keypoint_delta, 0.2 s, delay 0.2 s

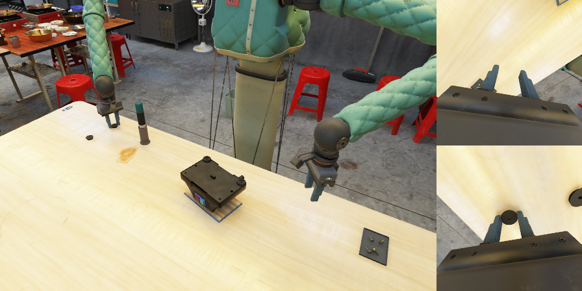R -512 778 1207, 0 100 0, -71 0 -70, 34. L 291 615 600, -3 100 2, -8 -2 100, 44. Camera 797, 1 60 80, 100 -2 0

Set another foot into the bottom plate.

R502479497496499496505500505 L460487504440478533459502529
